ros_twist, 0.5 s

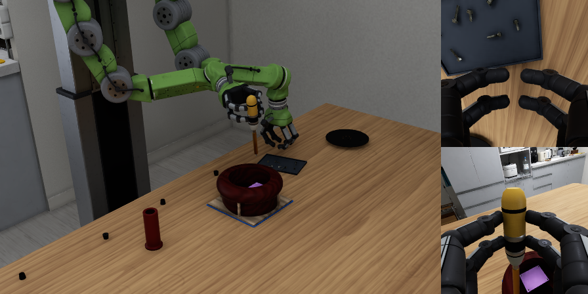R 537 67 277, 93 -36 -12, -37 -92 -14, 22, tips 18 -19 145, 18 19 145, -18 19 145, -18 -19 145. L 433 327 38, -1 8 -100, -100 -6 0, 11, tips 18 14 130, 18 -14 131, -18 -13 131, -18 13 130. Base. Camera 1526 -1045 883, -64 64 -43, 72 69 -4

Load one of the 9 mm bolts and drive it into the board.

right_twist: {linear: {x: 0.039, y: -0.013, z: -0.051}, angular: {x: -0.34, y: -0.13, z: 0.04}}
right_gripper: {position: 0.007}
right_thumb: {thumb_x: 0.000, thumb_y: 0.000, thumb_z: 0.000}
right_index: {index_x: 0.000, index_y: 0.000, index_z: 0.000}
right_middle: {middle_x: 0.000, middle_y: 0.000, middle_z: 0.000}
right_ring: {ring_x: 0.000, ring_y: 0.000, ring_z: -0.002}
left_twist: {linear: {x: 0.000, y: 0.000, z: 0.000}, angular: {x: 0.00, y: 0.00, z: 0.00}}
left_gripper: {position: 0.011}
left_thumb: {thumb_x: 0.000, thumb_y: 0.000, thumb_z: 0.000}
left_index: {index_x: 0.000, index_y: 0.000, index_z: 0.000}
left_middle: {middle_x: 0.000, middle_y: 0.000, middle_z: 0.000}
left_ring: {ring_x: 0.000, ring_y: 0.000, ring_z: 0.000}
cmd_vel: {linear: {x: 0.000, y: 0.000}, angular: {z: 0.000}}
